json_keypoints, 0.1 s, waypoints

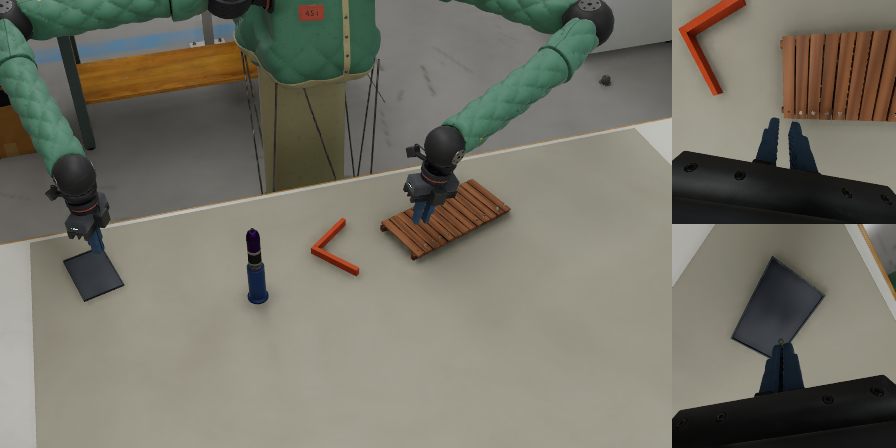R 588 -677 84, 2 4 -100, -87 49 0, 2. L 745 44 122, -6 -16 -99, -6 99 -16, 14. Base. Camera 1988 -552 1357, -70 22 -68, 29 96 1
{"right": {"points": [585.3, -681.9, 203.7, 597.4, -682.6, 83.8, 578.6, -672.0, 83.8]}, "left": {"points": [751.4, 63.3, 240.0, 743.7, 61.1, 119.1, 745.6, 27.5, 124.4]}, "base": [0.0, 0.0, 0.000]}

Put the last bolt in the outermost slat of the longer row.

{"right": {"points": [596.6, -632.8, 242.7, 612.3, -620.0, 124.0, 592.2, -620.4, 123.0]}, "left": {"points": [752.1, 12.7, 293.8, 739.6, -18.9, 177.4, 730.3, -48.5, 191.4]}, "base": [0.0, -0.5, 0.000]}
